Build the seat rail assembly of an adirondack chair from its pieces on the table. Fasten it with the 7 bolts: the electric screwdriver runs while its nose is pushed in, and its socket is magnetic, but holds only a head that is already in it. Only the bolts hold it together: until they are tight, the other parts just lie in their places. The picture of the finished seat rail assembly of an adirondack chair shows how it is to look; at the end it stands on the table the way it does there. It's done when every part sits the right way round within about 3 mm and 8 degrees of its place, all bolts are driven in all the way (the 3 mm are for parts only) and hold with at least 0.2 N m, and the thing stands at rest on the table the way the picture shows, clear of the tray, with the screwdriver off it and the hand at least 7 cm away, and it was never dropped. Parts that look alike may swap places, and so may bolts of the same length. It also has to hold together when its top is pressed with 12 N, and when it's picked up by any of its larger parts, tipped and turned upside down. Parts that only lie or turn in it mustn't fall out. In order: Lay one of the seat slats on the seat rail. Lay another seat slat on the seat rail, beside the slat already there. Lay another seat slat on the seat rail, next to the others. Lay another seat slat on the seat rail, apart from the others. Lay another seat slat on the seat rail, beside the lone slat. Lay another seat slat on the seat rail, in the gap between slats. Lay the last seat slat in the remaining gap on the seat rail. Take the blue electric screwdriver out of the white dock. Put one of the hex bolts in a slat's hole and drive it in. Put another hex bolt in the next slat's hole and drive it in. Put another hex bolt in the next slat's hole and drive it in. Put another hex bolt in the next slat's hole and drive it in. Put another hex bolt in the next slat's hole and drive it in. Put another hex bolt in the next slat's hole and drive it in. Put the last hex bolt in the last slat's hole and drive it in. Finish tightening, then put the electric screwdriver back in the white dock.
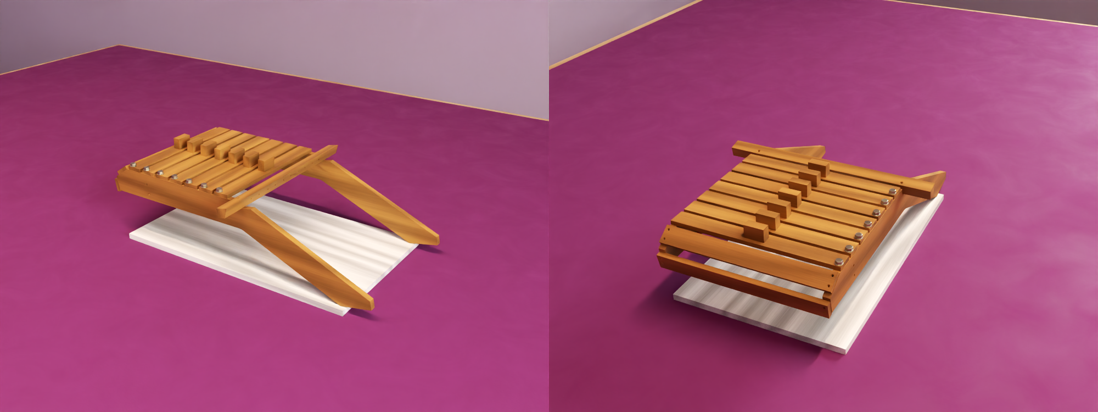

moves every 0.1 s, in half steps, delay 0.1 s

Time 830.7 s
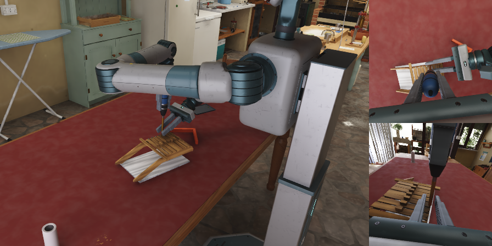C528 R481684576437541434428500569027e602645651 L484655579499600501577500564036e447592503

L503496497
L504496500
hold
L502498501
L500498500
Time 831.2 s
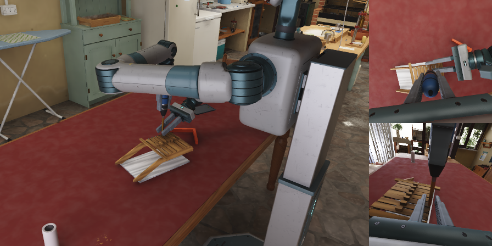C528 R481684576437541434428500569027e602645651 L485655579499600501577500564036e447592503

L498498499
L499498497
L499498493
hold
L503498493
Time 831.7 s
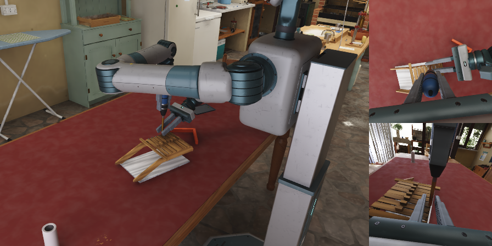C528 R481684576437541434428500569027e602645651 L485655580499600501577500564036e447593503

hold
L503498499
hold
hold
hold
